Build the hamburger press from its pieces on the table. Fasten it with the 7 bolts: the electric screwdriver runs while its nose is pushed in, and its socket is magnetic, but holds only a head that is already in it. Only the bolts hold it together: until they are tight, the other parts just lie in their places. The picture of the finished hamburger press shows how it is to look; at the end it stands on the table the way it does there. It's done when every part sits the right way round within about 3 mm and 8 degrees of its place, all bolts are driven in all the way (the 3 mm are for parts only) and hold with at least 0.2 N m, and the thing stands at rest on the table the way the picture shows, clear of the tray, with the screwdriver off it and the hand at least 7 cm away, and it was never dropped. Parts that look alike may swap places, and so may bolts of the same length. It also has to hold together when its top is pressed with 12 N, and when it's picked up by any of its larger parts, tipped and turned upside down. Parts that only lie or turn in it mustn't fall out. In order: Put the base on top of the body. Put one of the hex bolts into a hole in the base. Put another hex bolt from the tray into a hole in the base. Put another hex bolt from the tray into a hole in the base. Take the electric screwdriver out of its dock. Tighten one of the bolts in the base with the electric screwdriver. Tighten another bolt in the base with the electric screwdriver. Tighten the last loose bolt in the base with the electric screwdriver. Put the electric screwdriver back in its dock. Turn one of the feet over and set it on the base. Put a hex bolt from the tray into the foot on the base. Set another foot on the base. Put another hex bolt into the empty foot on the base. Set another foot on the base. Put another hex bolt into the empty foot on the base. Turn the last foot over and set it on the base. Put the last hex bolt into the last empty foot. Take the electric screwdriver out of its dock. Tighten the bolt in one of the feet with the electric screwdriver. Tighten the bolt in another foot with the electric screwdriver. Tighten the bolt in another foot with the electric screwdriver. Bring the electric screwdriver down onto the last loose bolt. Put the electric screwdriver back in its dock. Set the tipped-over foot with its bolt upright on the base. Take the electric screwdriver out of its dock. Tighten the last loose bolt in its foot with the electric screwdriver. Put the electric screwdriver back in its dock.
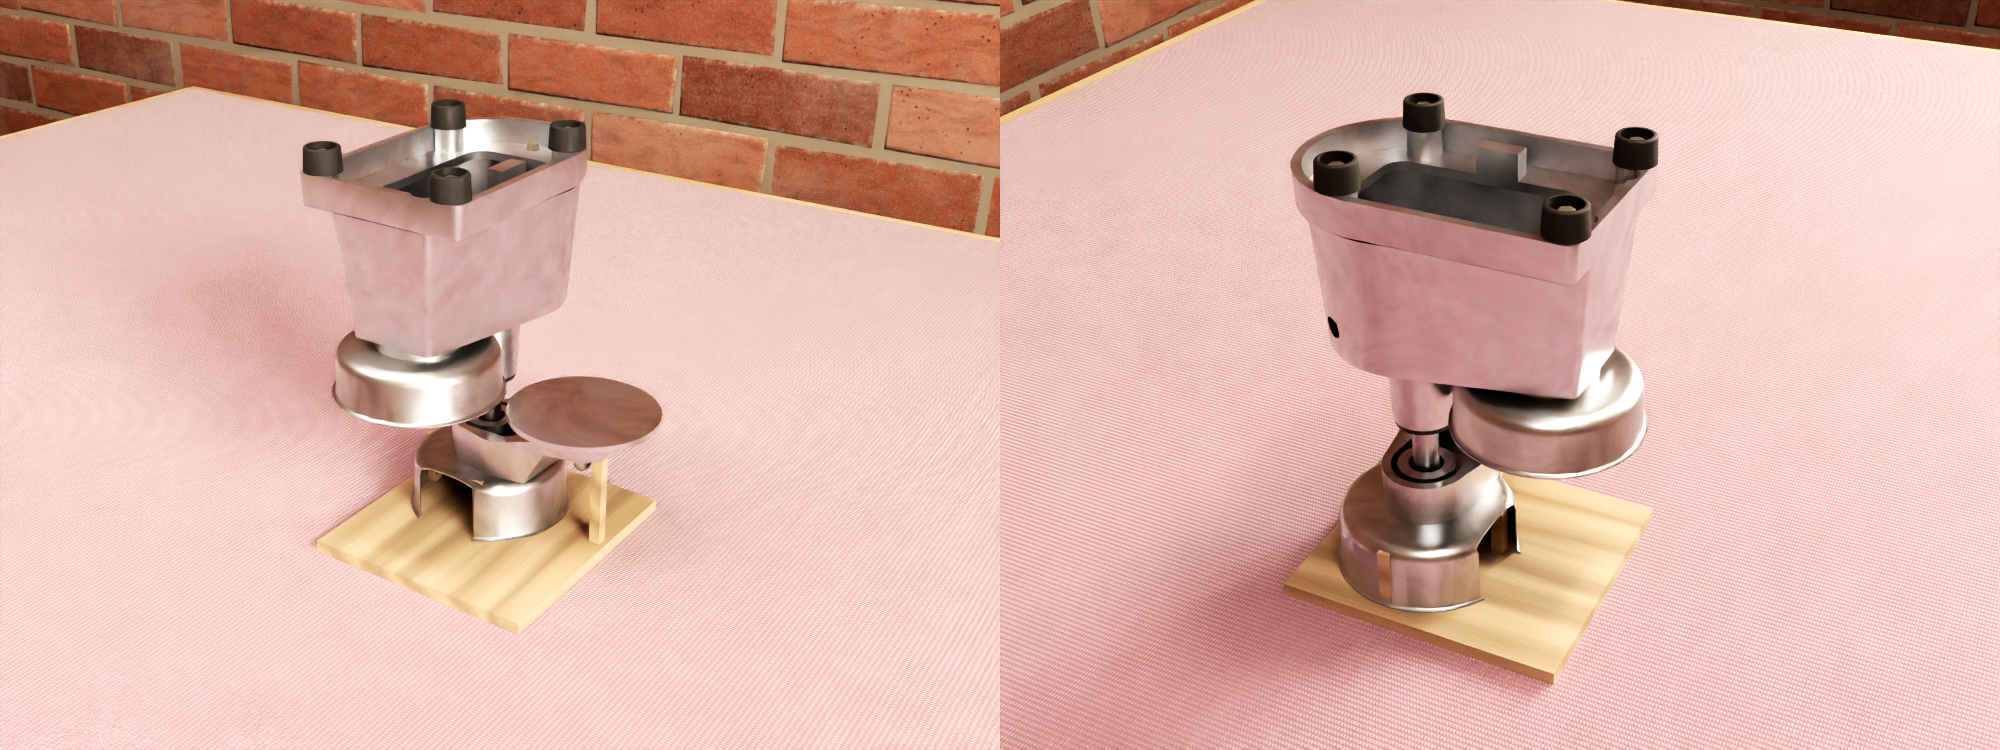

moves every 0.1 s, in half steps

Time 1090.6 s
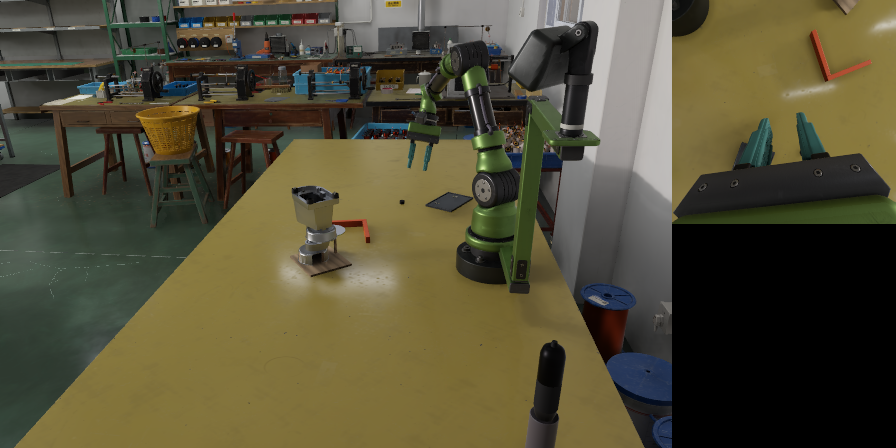C523 R560622636479594474404485523036e580536578

R556540563499558486500
R557542564499560486500e482528545
R554544564500560487500
R552548564500560487500e481536549
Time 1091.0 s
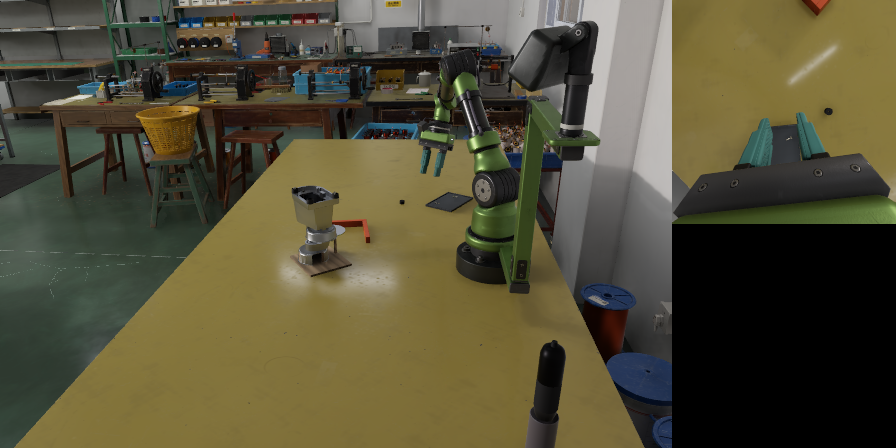C523 R571631648479596481420494560036e576543589

R554550564501560489500
R556554563501560489500e482548554
R557558564501560489500e477556554
R552556561504554489500
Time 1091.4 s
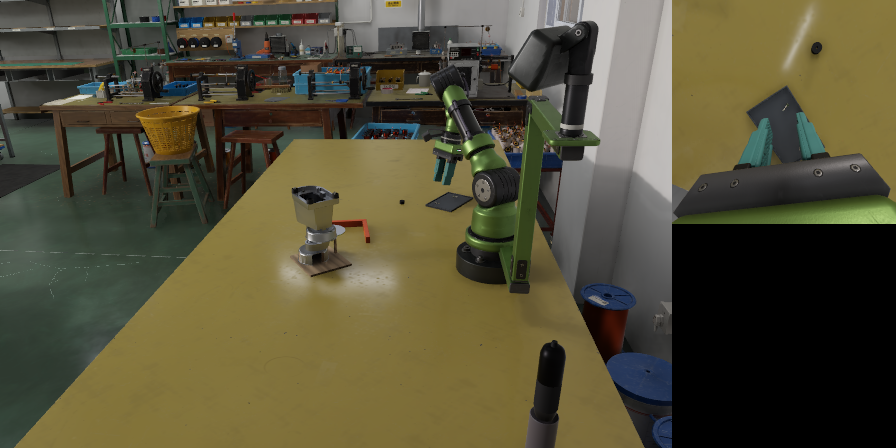C523 R585644664482598491460500592036e572554601

R547550558502548490500
R538540547502540493500e490550539
R529532536503532495500
R517522525503522495500e488530517
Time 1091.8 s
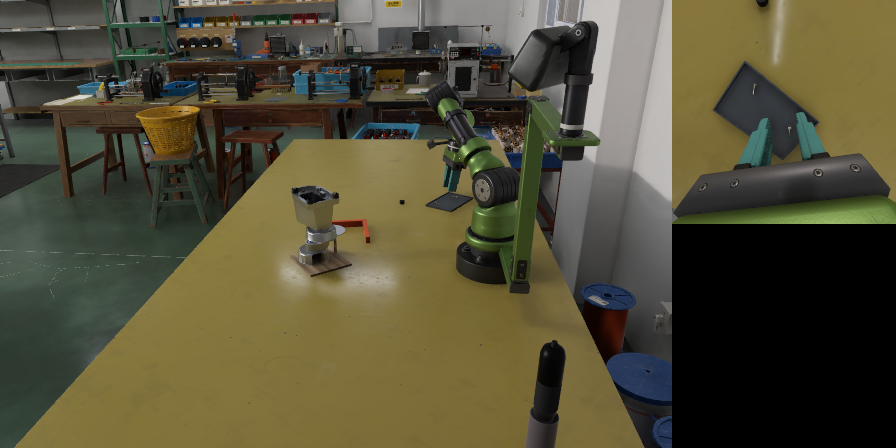C523 R593652673485599498488501599036e570565610

R513514516502512496500
R505506506502504499500
hold
hold
hold
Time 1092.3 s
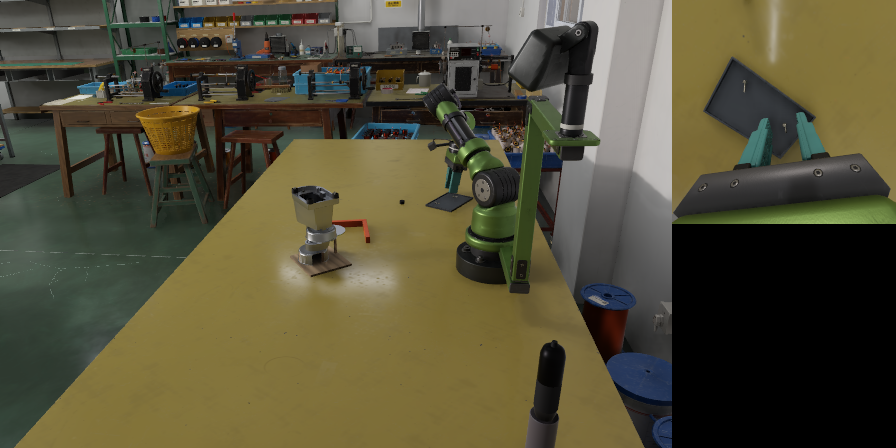C523 R594654675486599499491500600036e570567611

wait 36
R500500500500500500475
R500502500
R500506500500500497500
R499510498501500494500
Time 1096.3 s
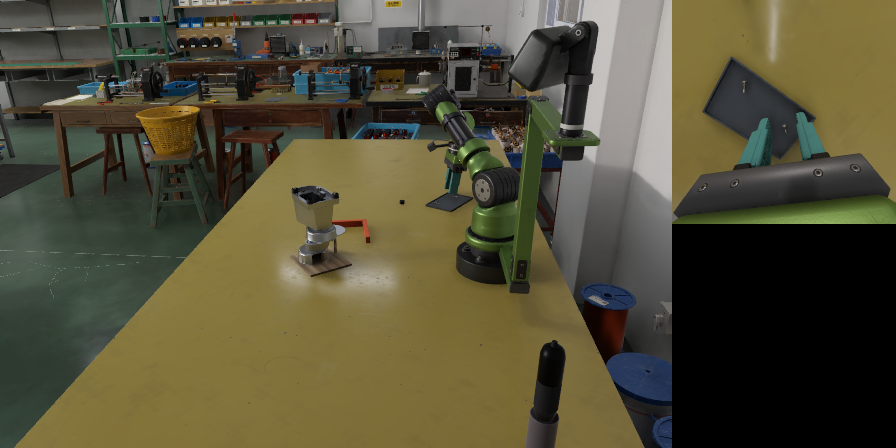C523 R594654675487599499491500600036e569567611

R499512498499500493500
R500514500501498492500
R500516500
R500516497500500497500
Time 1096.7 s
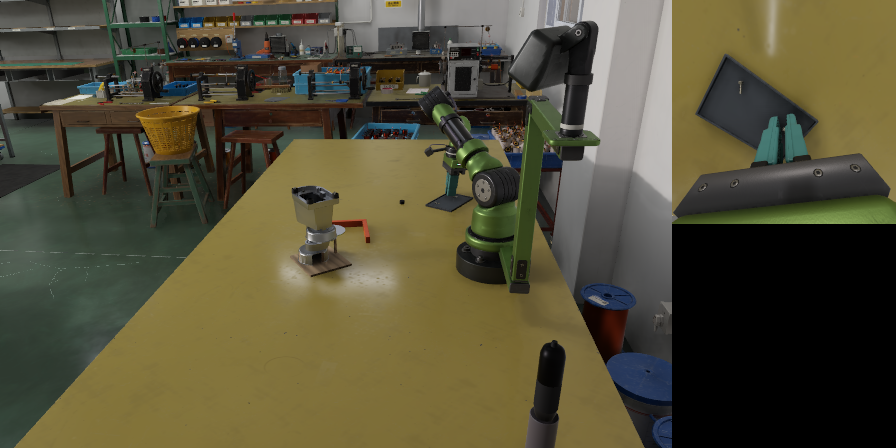C523 R594658674492600499490500600011e567569611

R500514497
R500510500
R500508500
R500506500
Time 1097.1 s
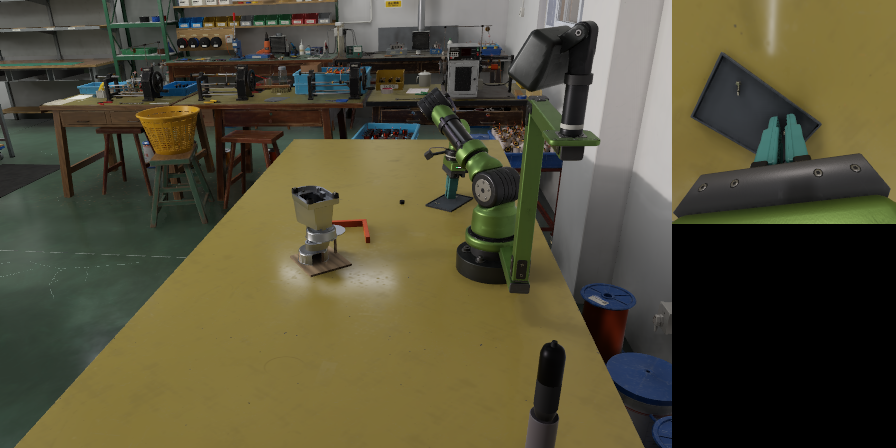C523 R594660674493600499490500600011e566570611

R500504500
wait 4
Re514490499
hold
hold
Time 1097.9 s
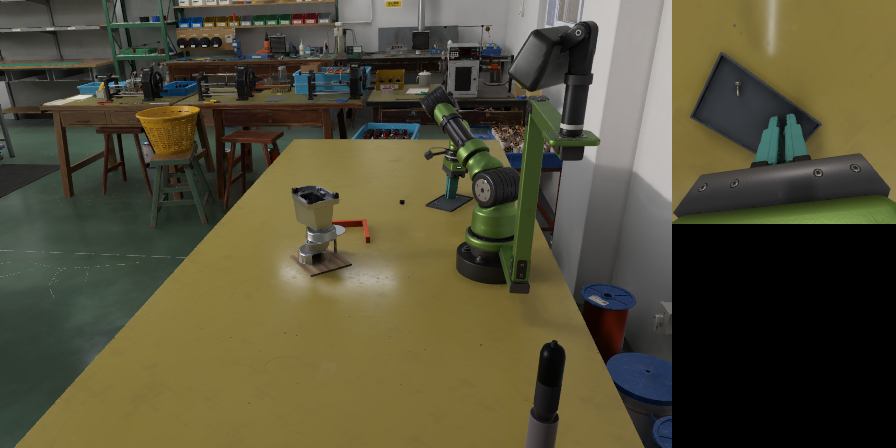C523 R594660674493600499490500600010e568569611

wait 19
R500502500500500500489
hold
hold
hold
hold
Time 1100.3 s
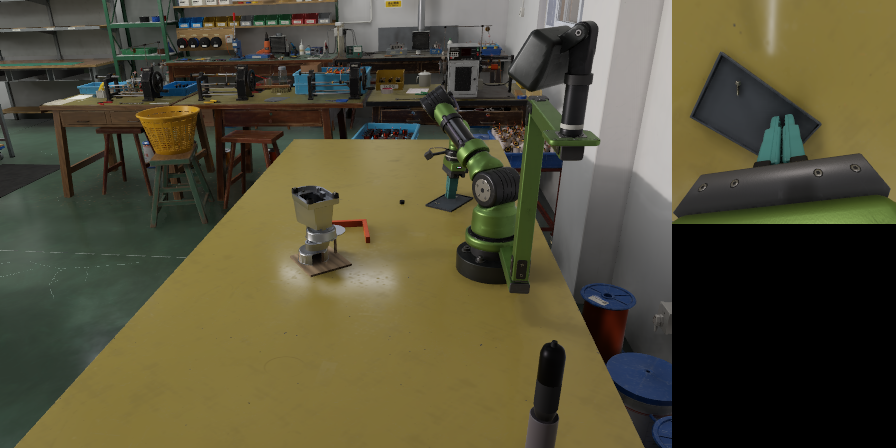C523 R594660674493600499491500600006e568569611

hold
hold
hold
hold
hold
hold
Re507496499
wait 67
R499498498
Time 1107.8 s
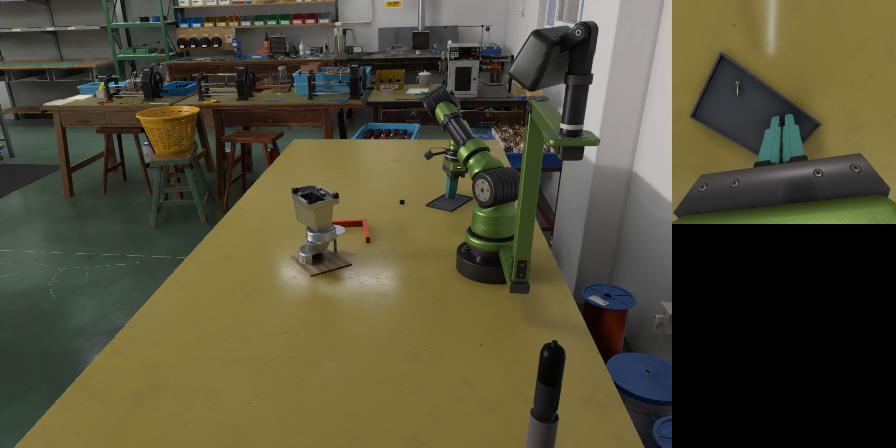C523 R594660674493600499490500600006e569568611

R499492498
R500486500
R499480498499496498500
R495476494499492498500
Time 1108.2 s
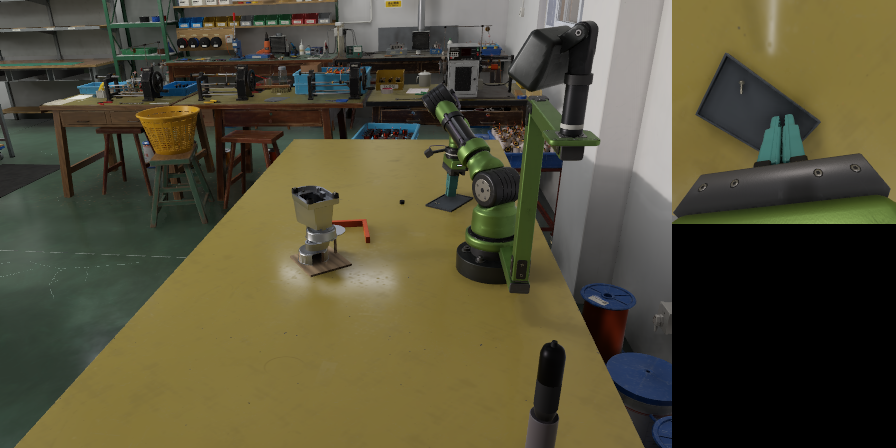C523 R594657674493600499489500599006e569566610

R490470488496486498500
R482464478492478496500
R473462470489466496500
R469460461486458496500
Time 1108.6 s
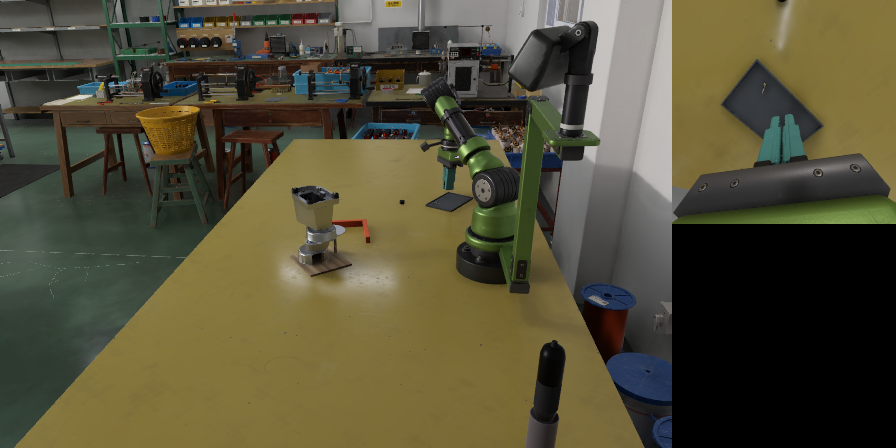C523 R590650669496600493472505596006e567562606

R461456455484450493500
R456456448482444491500
R456458446480442491500
R459460446480440491500
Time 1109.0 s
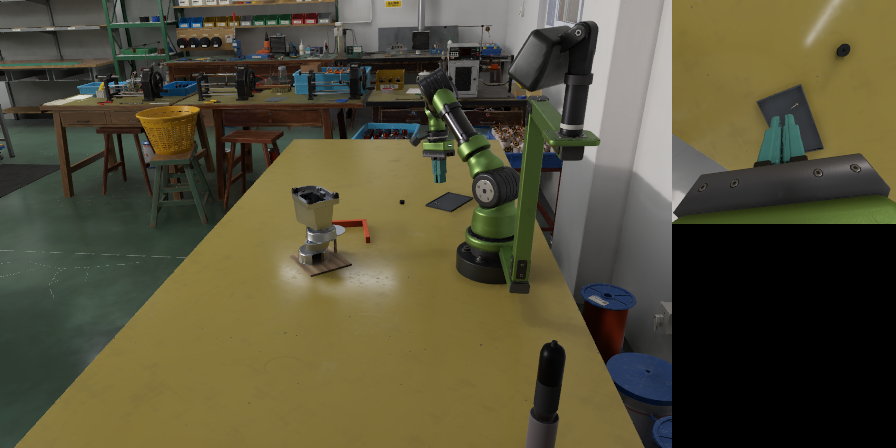C523 R582641660506598483441517579006e563555598

R457462447480440491500
R456462446478442489500
R455462444480442488500
R456462443480442488500
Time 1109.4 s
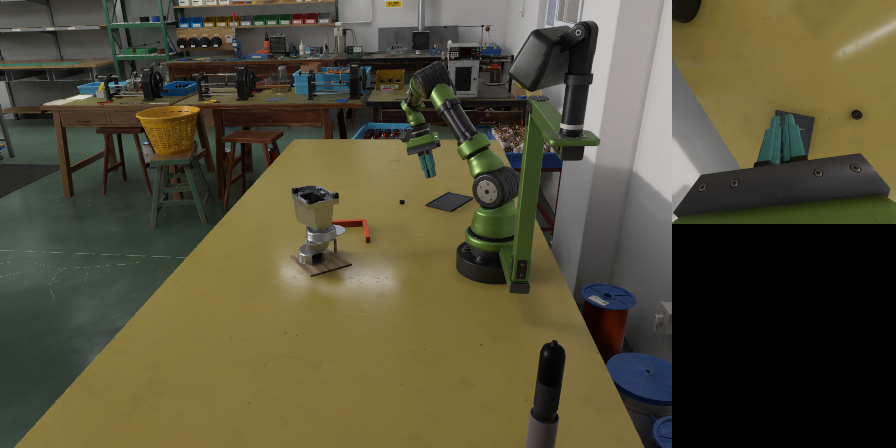C523 R571631646526593475413534536006e560549589

R456462446480442488500
R456462448480442488500
R454462450479442486500
R454462450480442485500
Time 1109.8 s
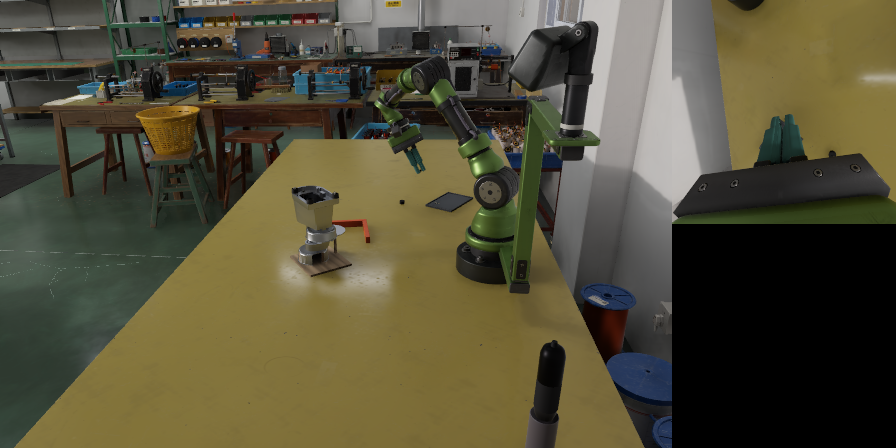C523 R561623635546586477411544489006e557545578

R453464448479444484500
R450466445481444482500
R449468446481444482500
R447470447482444481500
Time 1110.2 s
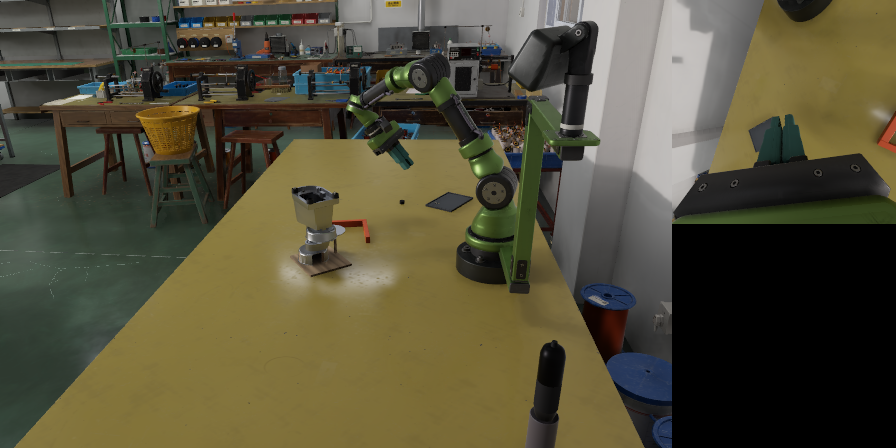C523 R550615623564576490432550447006e555542569

R447470447484444480500
R449468446482444478500
R446470446484446477500
R443472446486446476500
